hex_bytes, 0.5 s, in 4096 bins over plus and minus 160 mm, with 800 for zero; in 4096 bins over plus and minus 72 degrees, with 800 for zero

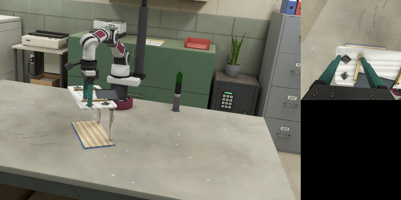R -222 464 1300, 0 100 1, -41 -1 91, 65. Camera 669, 3 32 95, 100 -9 0

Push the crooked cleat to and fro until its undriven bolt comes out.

80080080080080080050B
